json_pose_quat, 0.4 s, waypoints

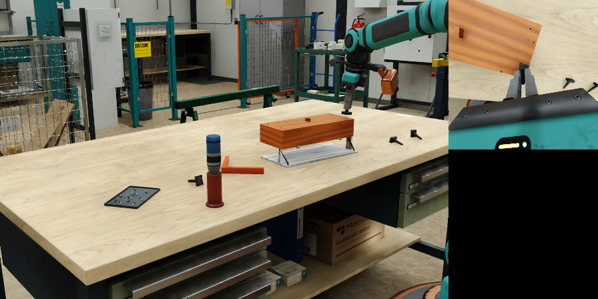R 660 -141 162, 18 0 -98, 44 -90 8, 9. Camera -587 1229 505, 80 -54 -26, -57 -82 -2
{"arm": {"position": [0.660, -0.141, 0.162], "rotation": [0.020, 0.969, 0.228, 0.090], "gripper": 0.009}}

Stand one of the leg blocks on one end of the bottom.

{"arm": {"position": [0.661, -0.140, 0.156], "rotation": [0.032, 0.970, 0.225, 0.086], "gripper": 0.000}}
